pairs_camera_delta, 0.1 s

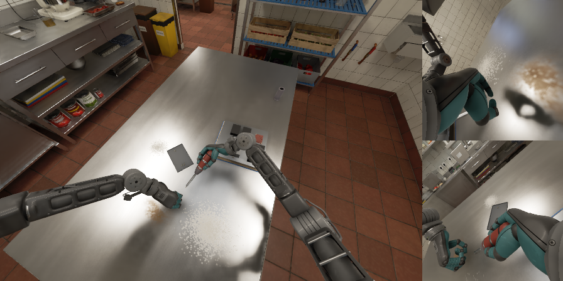R -40 109 642, -59 81 3, -57 -44 69, 27, tips 15 24 124, 23 65 125, 6 67 125, -10 44 56. L -161 264 650, 23 28 93, -76 -54 35, 1, tips 17 -35 106, 18 -59 108, 6 -43 72, -10 -40 64. Base. Head 0 58. Camera 1476, 0 -52 -85

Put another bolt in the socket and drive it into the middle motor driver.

R: position x=+37 y=-35 z=-3 rotation rx=+6.1 ry=+6.7 rz=-2.2 grip=-15 thumb thumb_x=+3 thumb_y=+30 thumb_z=-11 index index_x=-2 index_y=-14 index_z=-4 middle middle_x=+0 middle_y=-14 middle_z=-5 ring ring_x=+0 ring_y=+0 ring_z=+0 | L: position x=+0 y=-11 z=-2 rotation rx=-1.1 ry=-4.1 rz=-6.7 grip=+1 thumb thumb_x=+0 thumb_y=+1 thumb_z=+0 index index_x=+0 index_y=-1 index_z=+0 middle middle_x=+0 middle_y=+0 middle_z=+1 ring ring_x=+0 ring_y=+0 ring_z=+2
